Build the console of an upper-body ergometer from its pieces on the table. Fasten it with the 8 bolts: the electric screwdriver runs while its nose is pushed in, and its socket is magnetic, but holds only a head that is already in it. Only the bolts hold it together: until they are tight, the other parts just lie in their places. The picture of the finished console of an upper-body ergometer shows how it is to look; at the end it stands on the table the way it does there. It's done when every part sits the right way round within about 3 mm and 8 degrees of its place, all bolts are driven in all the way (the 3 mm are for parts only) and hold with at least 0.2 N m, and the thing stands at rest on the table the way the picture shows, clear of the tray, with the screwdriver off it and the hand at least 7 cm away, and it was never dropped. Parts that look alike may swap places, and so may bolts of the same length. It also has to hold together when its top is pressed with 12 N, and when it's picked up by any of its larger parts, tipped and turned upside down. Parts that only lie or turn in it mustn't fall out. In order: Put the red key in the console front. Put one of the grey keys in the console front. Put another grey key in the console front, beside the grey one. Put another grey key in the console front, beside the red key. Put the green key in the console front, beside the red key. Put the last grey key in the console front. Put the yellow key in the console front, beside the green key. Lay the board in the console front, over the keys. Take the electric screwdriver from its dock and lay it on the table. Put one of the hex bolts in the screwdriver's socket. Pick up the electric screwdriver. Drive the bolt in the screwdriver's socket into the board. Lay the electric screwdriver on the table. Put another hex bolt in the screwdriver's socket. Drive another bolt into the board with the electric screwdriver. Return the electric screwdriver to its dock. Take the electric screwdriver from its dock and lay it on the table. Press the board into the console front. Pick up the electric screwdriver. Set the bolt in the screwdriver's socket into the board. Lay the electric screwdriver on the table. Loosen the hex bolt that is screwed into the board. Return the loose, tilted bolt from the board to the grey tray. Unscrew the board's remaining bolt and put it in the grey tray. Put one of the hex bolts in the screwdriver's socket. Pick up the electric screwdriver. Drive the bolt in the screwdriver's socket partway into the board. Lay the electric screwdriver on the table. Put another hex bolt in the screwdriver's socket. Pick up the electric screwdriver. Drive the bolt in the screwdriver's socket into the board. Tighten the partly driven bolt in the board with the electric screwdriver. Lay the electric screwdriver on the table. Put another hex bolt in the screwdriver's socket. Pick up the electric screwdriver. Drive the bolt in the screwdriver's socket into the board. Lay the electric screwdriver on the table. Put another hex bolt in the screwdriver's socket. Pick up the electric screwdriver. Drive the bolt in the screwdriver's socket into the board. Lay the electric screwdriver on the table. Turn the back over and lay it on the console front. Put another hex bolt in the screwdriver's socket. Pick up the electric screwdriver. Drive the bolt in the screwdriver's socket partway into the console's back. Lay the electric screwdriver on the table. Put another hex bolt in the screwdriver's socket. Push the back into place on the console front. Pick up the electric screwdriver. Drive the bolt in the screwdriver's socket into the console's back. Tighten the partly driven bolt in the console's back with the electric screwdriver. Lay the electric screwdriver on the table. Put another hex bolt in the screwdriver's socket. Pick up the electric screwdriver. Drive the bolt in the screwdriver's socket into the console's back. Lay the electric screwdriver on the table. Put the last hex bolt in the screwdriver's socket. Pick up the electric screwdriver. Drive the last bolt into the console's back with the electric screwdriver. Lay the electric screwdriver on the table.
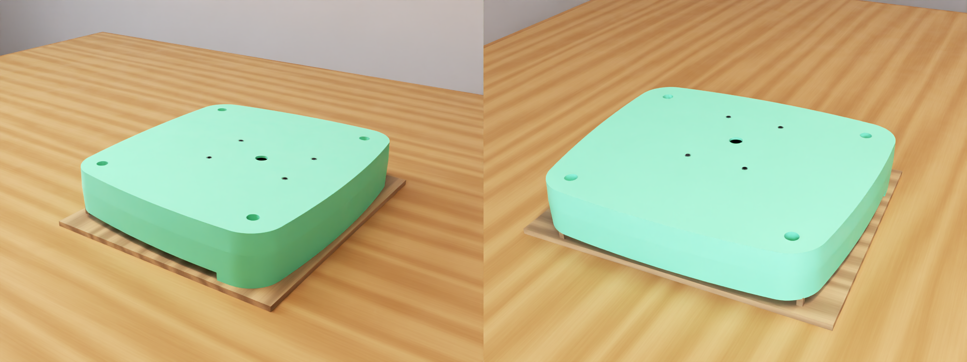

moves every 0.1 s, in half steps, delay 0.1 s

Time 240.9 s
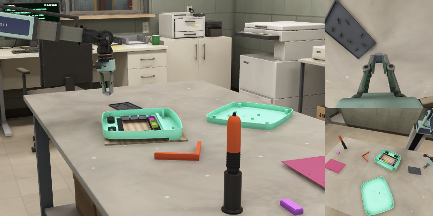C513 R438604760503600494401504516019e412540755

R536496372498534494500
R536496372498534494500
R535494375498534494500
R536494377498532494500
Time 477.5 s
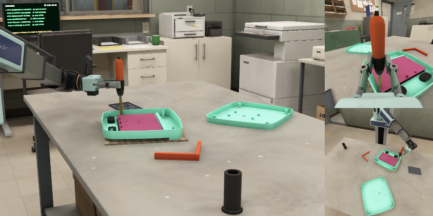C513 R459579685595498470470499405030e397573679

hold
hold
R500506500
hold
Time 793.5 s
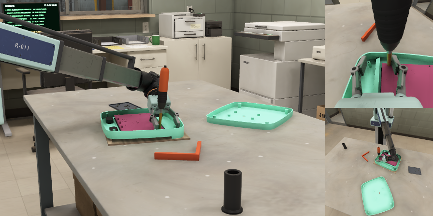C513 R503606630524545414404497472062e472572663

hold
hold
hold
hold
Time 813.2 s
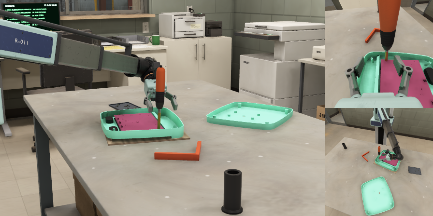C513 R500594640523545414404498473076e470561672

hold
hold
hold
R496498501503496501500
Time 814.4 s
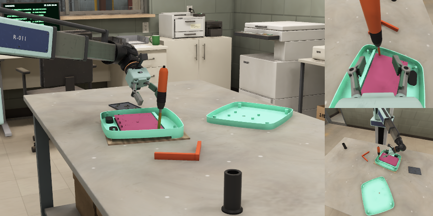C513 R490588642540559430415496447070e449547662

R477438502530472521500
R499428496531484524500
R516418492531492529503
R523412489531498531497
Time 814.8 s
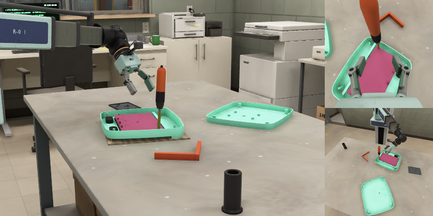C513 R483578644545576453429498429070e442530651

R528408489531500531500
R527408487531500531500
R527410487529500531500
R530418484529502531500
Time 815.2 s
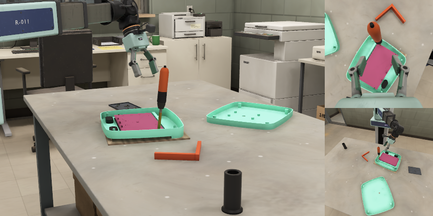C513 R487563643529591469431498428067e453510641

R538436477528504532500
R545458467526506533500
R554484457523508536503
R557498454520508535497
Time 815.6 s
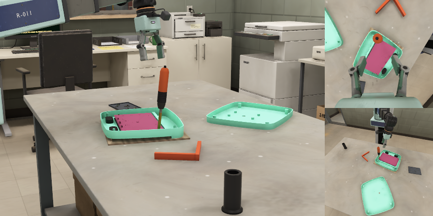C513 R492551640511598485430497429067e467496631

R552508456517508532500
R536508467513506523500
R521506481
R508502493
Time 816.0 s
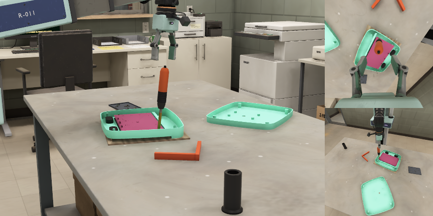C513 R501551633491600496428491431064e485496620

hold
R500500500500500500500
hold
hold
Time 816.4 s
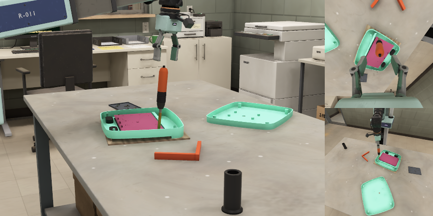C513 R502552632489599497428490431064e487496618

hold
hold
hold
hold
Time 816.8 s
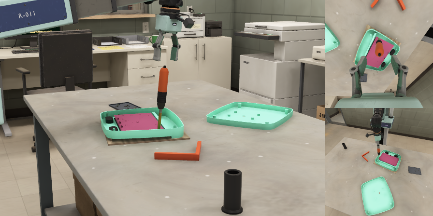C513 R502552632489599498428490431064e487496618

hold
hold
hold
hold
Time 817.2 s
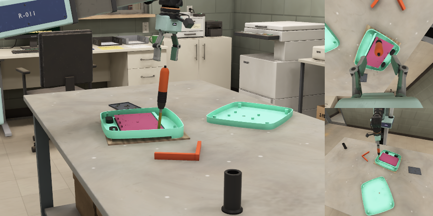C513 R502552632489599498428490431064e487496618

hold
hold
hold
hold
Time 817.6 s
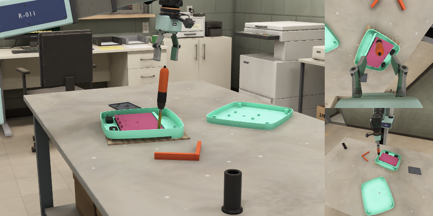C513 R502552632489599498428490431064e487496618

hold
hold
hold
hold
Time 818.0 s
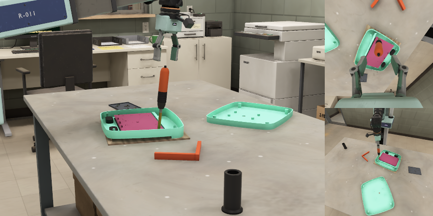C513 R502552632489599498428490431064e487496618

hold
hold
hold
hold
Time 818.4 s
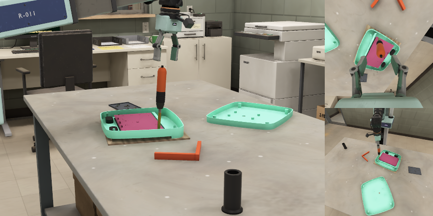C513 R502552632489599498428490431064e487496618

hold
hold
hold
hold
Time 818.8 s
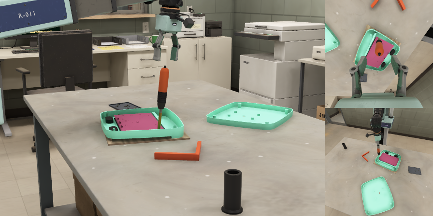C513 R502552632489599498428490431064e487496618

hold
hold
hold
hold
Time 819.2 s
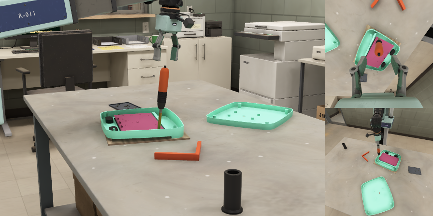C513 R502552632489599498428490431064e487496618

hold
hold
hold
hold
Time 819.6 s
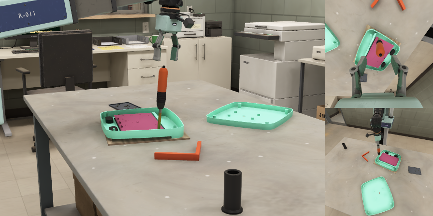C513 R502552632489599498428490431064e487496618

hold
hold
hold
hold
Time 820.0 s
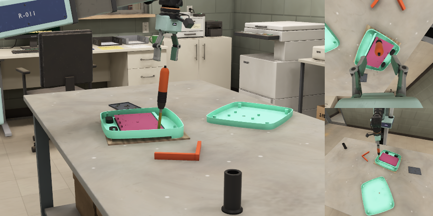C513 R502552632489599498428490431064e487496618

hold
hold
hold
hold
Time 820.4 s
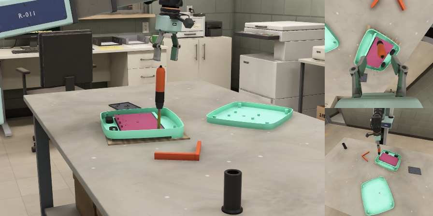C513 R502552632489599498428490431064e487496618

hold
hold
hold
hold
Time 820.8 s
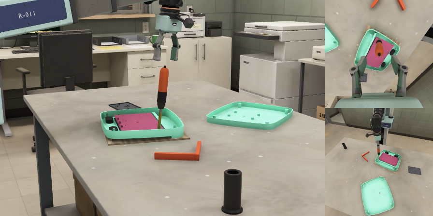C513 R502552632489599498428490431064e487496618

hold
hold
hold
hold
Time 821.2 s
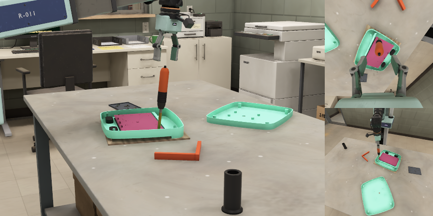C513 R502552632489599498428490431064e487496618

hold
hold
hold
hold
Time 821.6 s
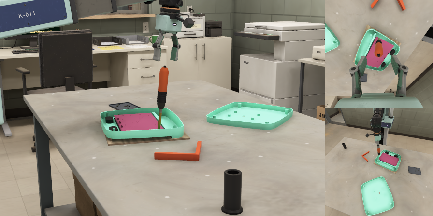C513 R502552632489599498428490431064e487496618

hold
hold
hold
hold
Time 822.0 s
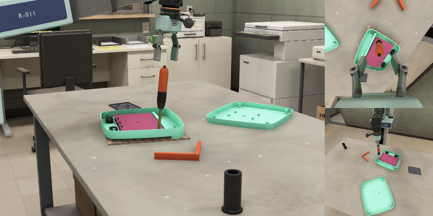C513 R502552632489599498428490431064e487496618

hold
hold
hold
hold
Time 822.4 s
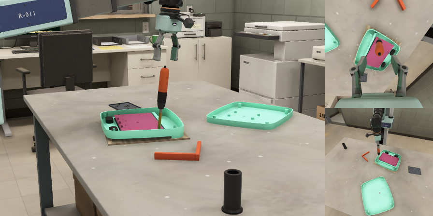C513 R502552632489599498428490431064e487496618

hold
hold
hold
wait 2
R500504500500500500503
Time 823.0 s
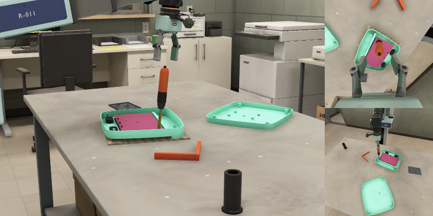C513 R502552632489599498428490431064e487496618

R499516498500500500503
R497530499500500500495
R494540500
R491548499500500500489
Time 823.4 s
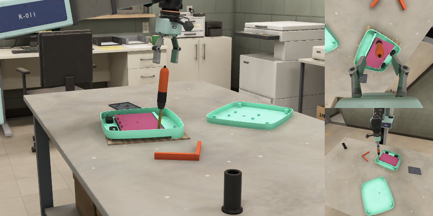C513 R502555632489599498428490431067e487498618

R491550499499500498500
R493550498
R496544500
R496538500
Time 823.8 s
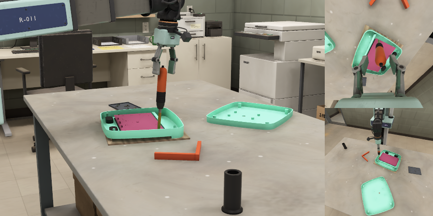C513 R500563632490599497428491431056e485505618

R497532499
R497528499
hold
hold
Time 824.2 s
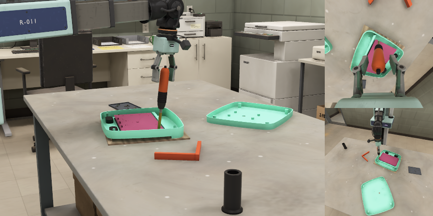C513 R500569631490599497428491432056e484510618

hold
R500500500500500500460
R500500500500500500460
R500500500500500500460
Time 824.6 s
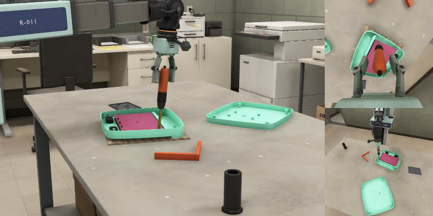C513 R500569631490599497428491431054e484511618

R500500500500500500460
R500502500500500500490
R502502499500500500490
R502502499500500500490
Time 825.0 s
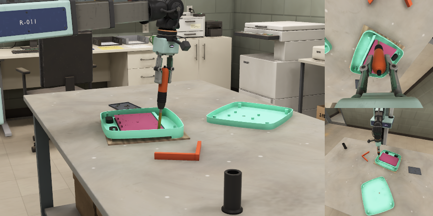C513 R500569631490599497428490431030e484511618

hold
hold
hold
hold
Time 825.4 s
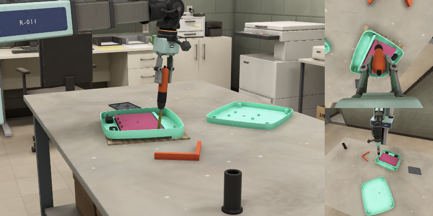C513 R500569631489599497428490431030e485511618

hold
hold
hold
hold
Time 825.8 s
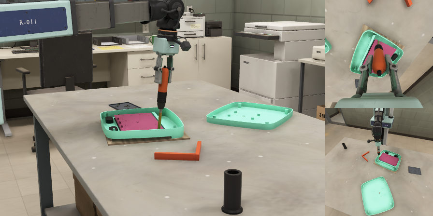C513 R499569631489599497428490431030e485511618

hold
hold
hold
hold
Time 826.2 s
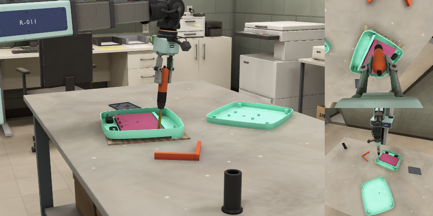C513 R499569631488599498428490431030e485511618

hold
R503504501
R505506502497500499500
R505506502497500499500
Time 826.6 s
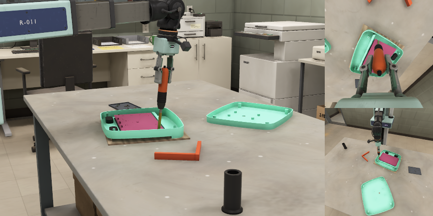C513 R499569631488599497428490431030e485511618

R508504503498500501500
R507504502498500501500
R508504503
R508504503497500499500
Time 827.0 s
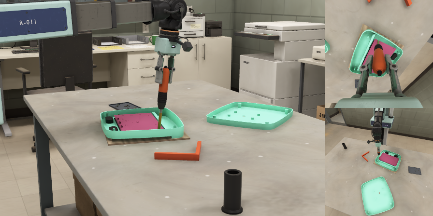C513 R500569632486599496428487432030e487511619

R508504503497500499500
R510506503498500501500
R510506503496500501500
R510506503
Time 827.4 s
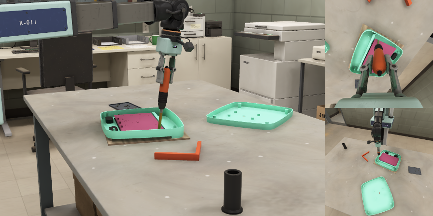C513 R501569632484599496428486432030e488511620

R510506503496498501500
hold
R507504502
hold
